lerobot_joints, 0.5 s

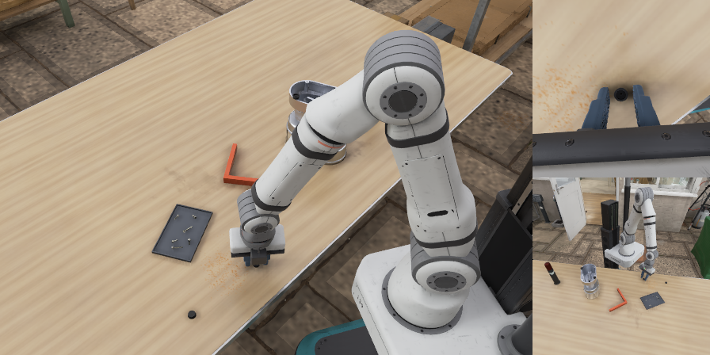R joints 25 18 137 -22 24 95, 368 -183 780, -2 -16 -99, -99 17 0, 28. Torso joints 380. Base. Camera 508 372 1679, -19 -65 -74, -96 27 1
{"j1.pos": 25.3, "j2.pos": 17.6, "j3.pos": 137.5, "j4.pos": -21.9, "j5.pos": 24.1, "j6.pos": 94.6, "grip.pos": 26, "t1.pos": 380.0, "forward.pos": 0.0, "left.pos": 0.0, "turn_left.pos": 0.0}

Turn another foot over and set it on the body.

{"j1.pos": 36.0, "j2.pos": 20.3, "j3.pos": 133.0, "j4.pos": 16.6, "j5.pos": 32.3, "j6.pos": 49.0, "grip.pos": 26, "t1.pos": 380.0, "forward.pos": 0.0, "left.pos": 0.0, "turn_left.pos": 0.0}
